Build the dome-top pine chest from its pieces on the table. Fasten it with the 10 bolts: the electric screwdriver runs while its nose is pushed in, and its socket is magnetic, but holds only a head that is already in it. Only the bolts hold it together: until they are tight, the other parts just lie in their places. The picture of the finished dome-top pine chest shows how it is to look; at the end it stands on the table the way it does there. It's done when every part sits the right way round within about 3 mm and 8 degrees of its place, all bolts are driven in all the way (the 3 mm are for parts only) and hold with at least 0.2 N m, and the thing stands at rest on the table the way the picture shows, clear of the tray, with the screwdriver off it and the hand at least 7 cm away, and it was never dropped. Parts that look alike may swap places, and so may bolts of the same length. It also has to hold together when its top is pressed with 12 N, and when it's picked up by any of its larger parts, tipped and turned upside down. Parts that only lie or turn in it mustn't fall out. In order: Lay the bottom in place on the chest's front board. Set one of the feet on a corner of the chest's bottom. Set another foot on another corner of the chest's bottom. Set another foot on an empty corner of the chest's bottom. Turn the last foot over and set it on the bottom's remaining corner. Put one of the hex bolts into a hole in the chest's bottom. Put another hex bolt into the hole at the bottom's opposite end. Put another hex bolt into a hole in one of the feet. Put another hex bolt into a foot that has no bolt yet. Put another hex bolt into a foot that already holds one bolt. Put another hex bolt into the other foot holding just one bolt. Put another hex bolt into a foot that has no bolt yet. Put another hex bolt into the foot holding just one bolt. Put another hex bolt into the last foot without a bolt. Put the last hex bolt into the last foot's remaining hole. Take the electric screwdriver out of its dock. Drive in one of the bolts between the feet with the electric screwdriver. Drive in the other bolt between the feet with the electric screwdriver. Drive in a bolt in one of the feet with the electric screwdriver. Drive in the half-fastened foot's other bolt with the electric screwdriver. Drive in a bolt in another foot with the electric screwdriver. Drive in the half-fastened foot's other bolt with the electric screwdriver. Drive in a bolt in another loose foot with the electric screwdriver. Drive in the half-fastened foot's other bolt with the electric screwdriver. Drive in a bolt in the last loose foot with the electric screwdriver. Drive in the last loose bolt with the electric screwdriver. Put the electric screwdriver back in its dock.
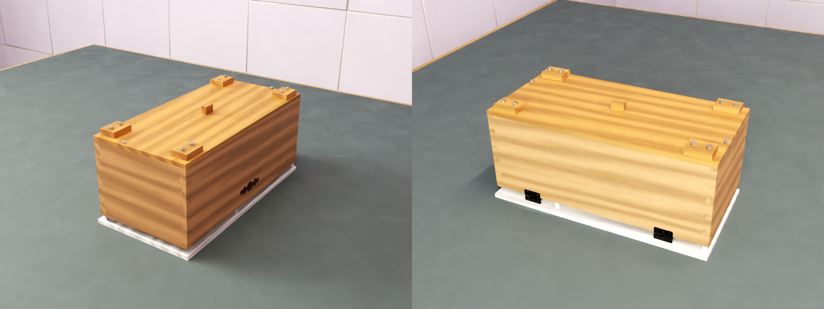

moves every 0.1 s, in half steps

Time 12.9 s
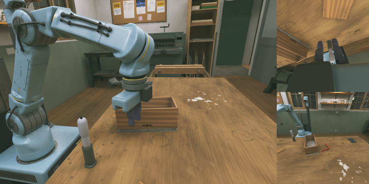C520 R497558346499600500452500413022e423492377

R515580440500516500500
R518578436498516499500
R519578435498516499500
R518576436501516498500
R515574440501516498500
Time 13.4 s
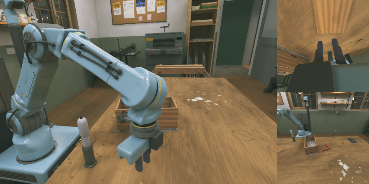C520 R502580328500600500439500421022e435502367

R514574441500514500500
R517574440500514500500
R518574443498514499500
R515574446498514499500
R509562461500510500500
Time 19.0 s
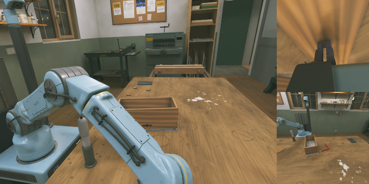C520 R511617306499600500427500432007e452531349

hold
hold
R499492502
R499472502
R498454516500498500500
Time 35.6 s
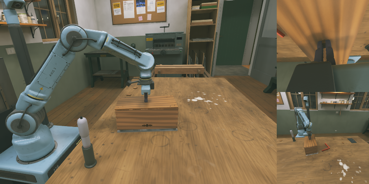C520 R507585439499600500496500400007e438501412

R500502500
R500502500
hold
hold
hold
R500502500
hold
hold
hold
hold
hold
hold
hold
hold
hold
hold
hold
hold
hold
hold
hold
hold
R500500500
R500498500
hold
hold
R500500500
R500502500
R500502500
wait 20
R500500500
R500498500
hold
hold
R500502500
hold
R498502499
hold
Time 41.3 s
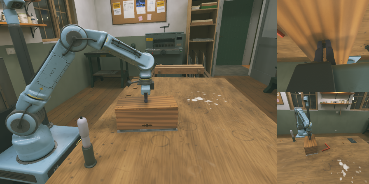C520 R507585439499600500497500400007e438500412

hold
hold
hold
hold
hold
hold
hold
hold
hold
hold
hold
hold
hold
hold
hold
hold
hold
hold
R500500500
R500498500
hold
hold
hold
R500502500
R500504500
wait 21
R500500500
hold
R502500501
hold
R499502502
R499504502
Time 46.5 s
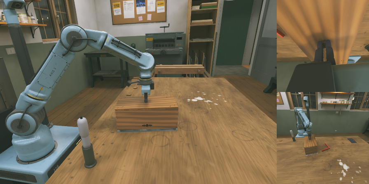C520 R507585439499600500497500400007e438501412

hold
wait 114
R500502500499498502500
R501500503500496500500
R501498503
R502498501
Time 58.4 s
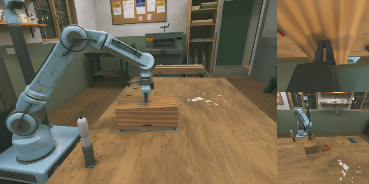C520 R507585439499600500498500400007e438501412

hold
R500502500
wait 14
R501500498
hold
hold
R501498498
R501496498
hold
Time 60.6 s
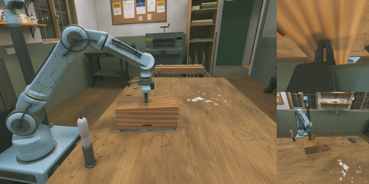C520 R507585439499600500498500400007e438501412

R501498498
R502502501
hold
hold
hold
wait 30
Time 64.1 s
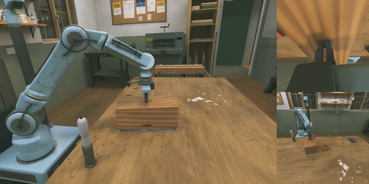C520 R507585439499600500498500400007e438501412

hold
hold
hold
R501502498
hold
R500504500
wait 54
R501502498
R501500498
R501500498500500500514
R501500498500500500513
hold
hold
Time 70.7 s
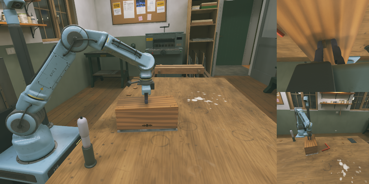C520 R507585439499600500498500400020e438501412

R500500500
R501498503
R501488504
R498470506500502500500
R489464526499512502500
R477474560500526506500
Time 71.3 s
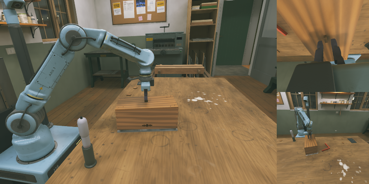C520 R507580442499600500494500400020e436500413

R471488587501536509500
R473494596503542510500
R472498598503542510521
R474502599503542510500
R474506599506544508500
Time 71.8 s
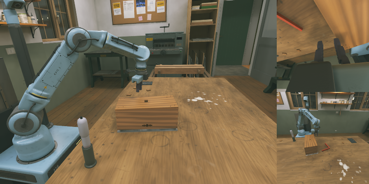C520 R499578465491600503461500408027e436503426

R472512603507546509500
R471516600507548509500
R474526597507550509500
R474534597510552508500
R473540601510554508500
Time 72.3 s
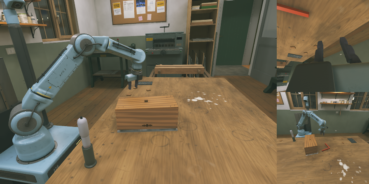C520 R491584495487598516421500439041e435509440

R473538601511554506500
R475538601513554505500
R476538598514554503500
R477538596512556502500
R478536594513554500500
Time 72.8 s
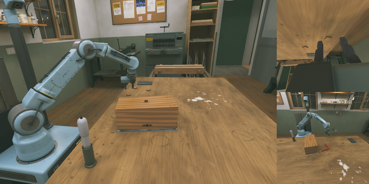C520 R484594522495595531401499487041e430517454

R479538596513554498500
R481538591514552496500
R482538583512550496500
R486534559510538497500
R492532529505518498500e491520520
